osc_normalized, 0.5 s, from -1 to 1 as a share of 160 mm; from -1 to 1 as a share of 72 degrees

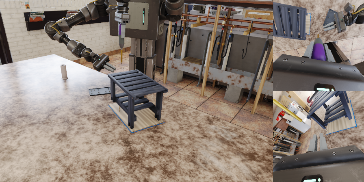R 374 -35 168, 16 94 -29, 81 -30 -50, 10. L 375 24 389, 3 -3 -100, -71 -70 0, 33. Base. Camera 1478 517 624, -85 -30 -44, -35 94 3

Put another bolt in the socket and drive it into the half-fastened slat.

[0.078, -0.107, -0.128, -0.107, 0.472, -0.218, 0.82, 0.279, 0.624, 0.059, 0.000, 0.000, 0.000, 1.00, 0.000, 0.000, 0.000]
